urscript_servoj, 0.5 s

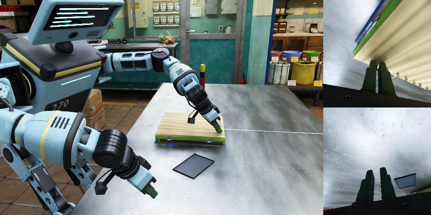R joints 128 46 -113 74 -55 51 129, 650 -266 89, 22 48 -85, -91 41 0, 13. L joints 127 25 -117 70 -110 67 -87, 708 275 61, 40 34 -85, -64 77 1, 6. Torso joints 353. Base. Camera 958 -808 563, -42 84 -34, 90 43 -3
servoj([2.2370, 0.7957, -1.9785, 1.2986, -0.9551, 0.8972, 2.2452]) # right
rq_move(225) # right
servoj([2.2080, 0.4386, -2.0463, 1.2145, -1.9200, 1.1668, -1.5185]) # left
rq_move(241) # left
set_torso([0.353])
set_base([0.000, 0.000, 0.0000])

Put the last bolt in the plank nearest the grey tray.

rq_move(217) # left
set_base([0.000, 0.000, 0.0004])
